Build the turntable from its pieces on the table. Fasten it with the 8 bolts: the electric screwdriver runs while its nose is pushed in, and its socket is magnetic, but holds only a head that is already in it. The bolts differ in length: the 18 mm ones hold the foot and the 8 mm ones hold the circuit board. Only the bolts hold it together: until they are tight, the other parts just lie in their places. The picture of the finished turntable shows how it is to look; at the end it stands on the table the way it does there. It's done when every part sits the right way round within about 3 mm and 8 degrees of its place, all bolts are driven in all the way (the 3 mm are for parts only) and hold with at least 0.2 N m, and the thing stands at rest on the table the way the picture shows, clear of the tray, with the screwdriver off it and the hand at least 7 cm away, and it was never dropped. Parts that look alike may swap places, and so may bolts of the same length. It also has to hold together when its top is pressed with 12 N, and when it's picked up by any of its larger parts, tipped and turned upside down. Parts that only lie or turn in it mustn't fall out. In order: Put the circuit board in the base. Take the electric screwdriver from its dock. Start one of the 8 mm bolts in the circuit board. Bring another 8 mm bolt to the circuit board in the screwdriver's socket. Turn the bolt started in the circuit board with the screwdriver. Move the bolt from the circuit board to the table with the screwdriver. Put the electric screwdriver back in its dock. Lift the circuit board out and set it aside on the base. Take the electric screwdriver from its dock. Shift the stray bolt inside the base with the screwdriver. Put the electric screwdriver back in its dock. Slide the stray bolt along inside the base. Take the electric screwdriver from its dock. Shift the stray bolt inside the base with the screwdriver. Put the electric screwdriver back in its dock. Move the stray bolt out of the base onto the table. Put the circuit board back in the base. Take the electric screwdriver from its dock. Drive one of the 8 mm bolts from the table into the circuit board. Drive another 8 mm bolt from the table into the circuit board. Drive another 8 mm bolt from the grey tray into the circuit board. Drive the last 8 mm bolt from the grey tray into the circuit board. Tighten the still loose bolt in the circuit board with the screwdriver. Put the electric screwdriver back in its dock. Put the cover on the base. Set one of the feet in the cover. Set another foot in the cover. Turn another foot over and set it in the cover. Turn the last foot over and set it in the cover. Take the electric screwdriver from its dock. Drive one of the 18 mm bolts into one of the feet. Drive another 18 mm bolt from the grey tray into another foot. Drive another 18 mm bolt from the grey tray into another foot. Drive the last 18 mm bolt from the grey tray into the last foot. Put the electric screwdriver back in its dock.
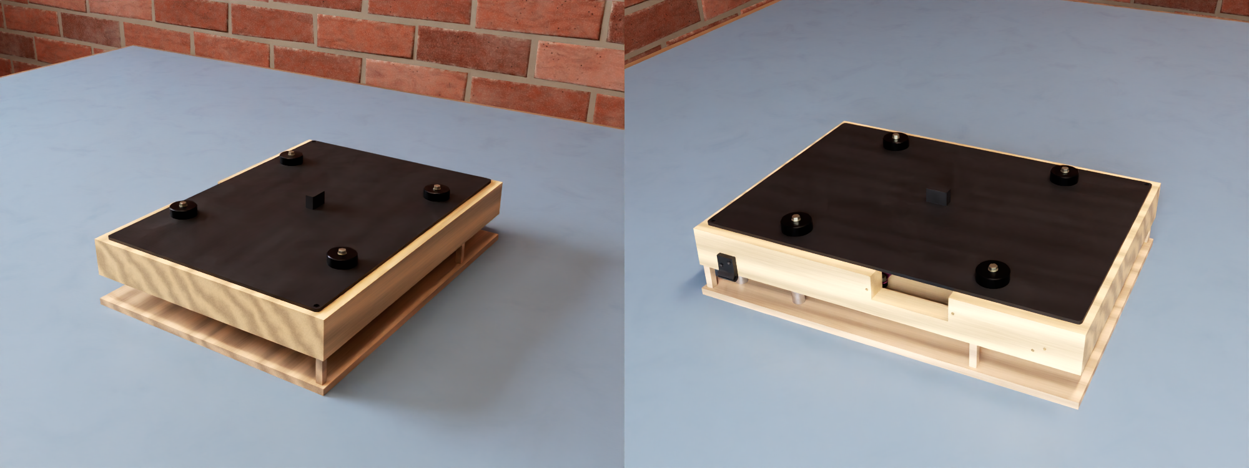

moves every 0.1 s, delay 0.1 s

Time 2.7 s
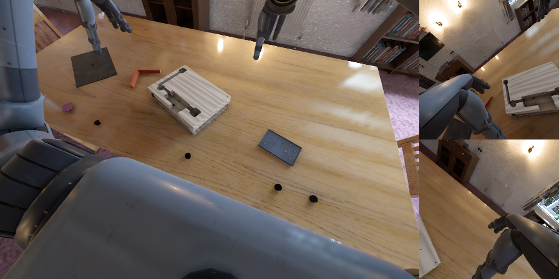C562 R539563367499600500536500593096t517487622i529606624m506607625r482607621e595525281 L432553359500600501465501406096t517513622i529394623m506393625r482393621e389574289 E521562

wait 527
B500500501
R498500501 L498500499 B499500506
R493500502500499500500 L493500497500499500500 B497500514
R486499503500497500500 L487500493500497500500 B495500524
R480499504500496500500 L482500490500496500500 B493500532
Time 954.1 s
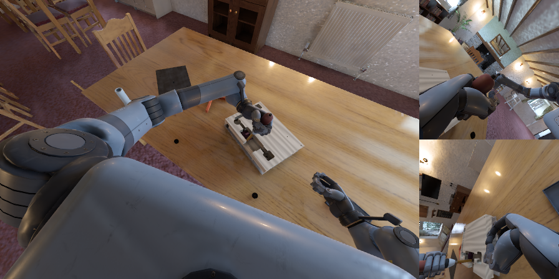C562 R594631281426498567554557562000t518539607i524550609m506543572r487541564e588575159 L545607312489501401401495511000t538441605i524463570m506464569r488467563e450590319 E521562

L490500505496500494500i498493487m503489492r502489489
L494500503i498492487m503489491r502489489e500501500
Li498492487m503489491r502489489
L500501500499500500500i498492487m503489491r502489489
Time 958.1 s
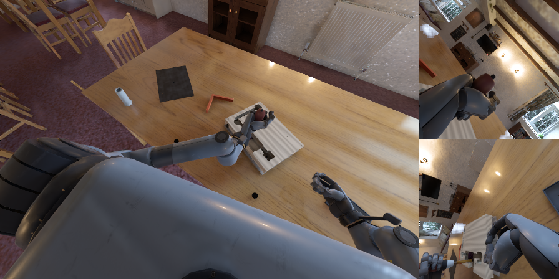C562 R594631281426498567554557562000t518539607i524550609m506543572r487541564e588575159 L558607329598496521521504402000t538441605i524463570m506464569r488467563e431614281 E521562

L499500506501481501500i498493487m503489491r502489490
L499499505501485500500i498493487m503489492r502489490
L499499503500492500500i498493487m503489492r502489489
Li498493487m503489492r502489490
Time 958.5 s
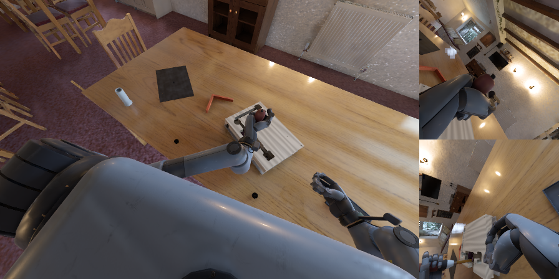C562 R594631281426498567554557562000t518539607i524550609m506543572r487541564e588575159 L557607332590496544544504410000t538441605i524463570m506464569r488467563e439618273 E521562

Li498493487m503489491r502489489
Li498493487m503489491r502489489
Li498493487m503489491r502489489
Li498493487m503489491r502489490
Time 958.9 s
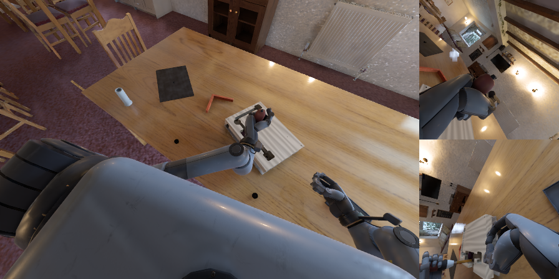C562 R594631281426498567554557562000t518539607i524550609m506543572r487541564e588575159 L557607332589496545545504411000t538441605i524463570m506464569r488467563e439618273 E521562

Li498493487m503489491r502489490
Li498493487m503489491r502489490
Li498493487m503489492r502489490
Li498493487m503488492r502489489
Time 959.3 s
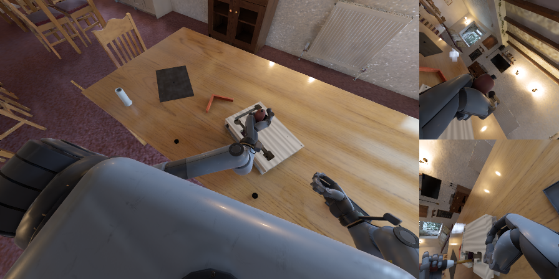C562 R594631281426498567554557562000t518539607i524550609m506543572r487541564e588575159 L557607332589496545545504411000t538441605i524463570m506464569r488467563e439618273 E521562

Li498493487m503489492r502489489
L500498500i498493487m503489491r502489489
L500495500i498493487m503489491r502489489
L500493499500501501500i498493487m503489491r502489490
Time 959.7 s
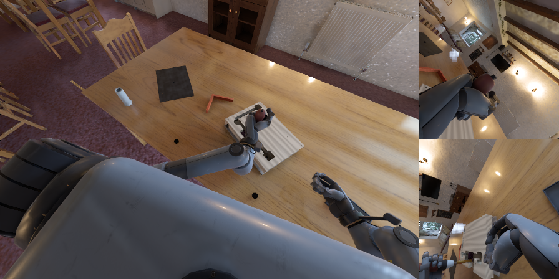C562 R594631281426498567554557562000t518539607i524550609m506543572r487541564e588575159 L557606332589496545545504411000t538441605i524463570m506464569r488467563e439618273 E521562

L500493498500505501500i498493487m503489491r502489490
L500495496499509501500i498493487m503489491r502489490
L501497495499513501500i498493487m503489491r502489489
L501498494500516501500i498493487m503489491r502489489
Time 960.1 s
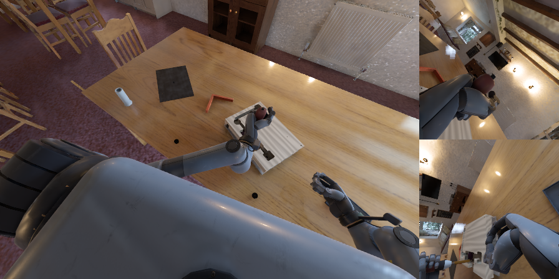C562 R594631281426498567554557562000t518539607i524550609m506543572r487541564e588575159 L557604331593496536536504407000t538441605i524463570m506464569r488467563e434616277 E521562

L500499493500518501500i498493487m503489492r502489489e477486525
L500498492500518500500i498493487m503489492r502489489
L499499493500518500500i498493487m503489492r502489489
L499500494500519501500i498493487m503489491r502489489
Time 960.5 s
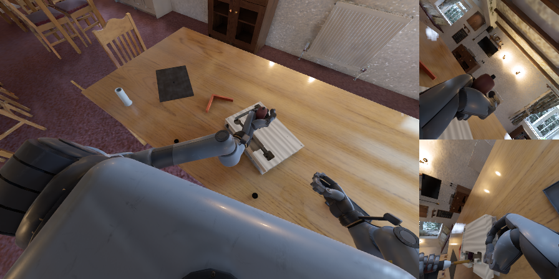C562 R594631281426498567554557562000t518539607i524550609m506543572r487541564e588575159 L558603327599496510510504401000t538441605i524463570m506464569r488467563e425610287 E521562

L498499494500519501500i498493487m503489491r502489489
L497499494500519501500i498493487m503489491r502489489
L497500494500519501500i498493487m503489491r502489489
L497500494500519501500i498493487m503489491r502489489
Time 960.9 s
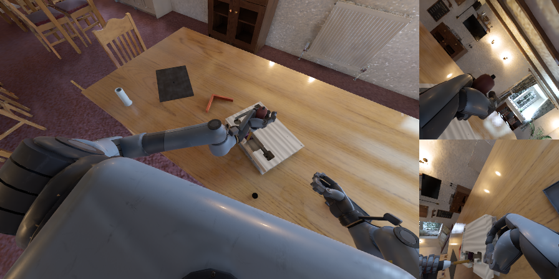C562 R594631281426498567554557562000t518539607i524550609m506543572r487541564e588575159 L558603323598496482482504402000t538441605i524463570m506464569r488467563e419601297 E521562

L497499495500518501500i498493487m503489492r502489489
L496499495501518501500i498493487m503488492r502489489
L496500495501519501500i498493487m503488492r502489489
L496500495500519500500i498493487m503489491r502489489e501497505
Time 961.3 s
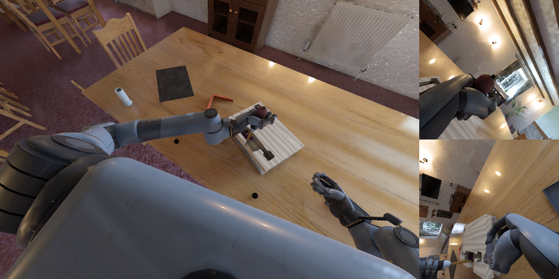C562 R594631281426498567554557562000t518539607i524550609m506543572r487541564e588575159 L556603320589496455455503411000t538441605i524463570m506464569r488467563e417595303 E521562

L495500496500518500500i498493487m503489491r502489489
L495500495501518501500i498493487m503489491r502489489e506499505
L495498496501519501500i498493487m503489491r502489489
L495499497500519501500i498493487m503489491r502489489e511497511
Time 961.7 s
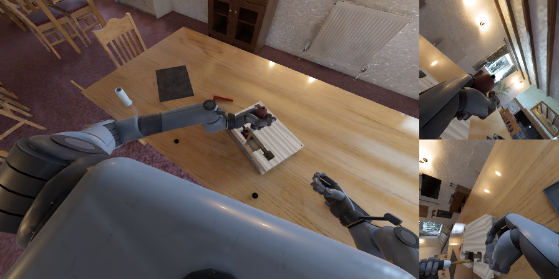C562 R594631281426498567554557562000t518539607i524550609m506543572r487541564e588575159 L554603317573496432432504427000t538441605i524463570m506464569r488467563e420596305 E521562

L495499497500518500500i498493487m503489492r502489489e513497512
L495499498501518500500i498493487m503488492r502489489
L494498498501518500500i498493487m503488492r502489489
L493499498501518500500i498493487m503489491r502489489
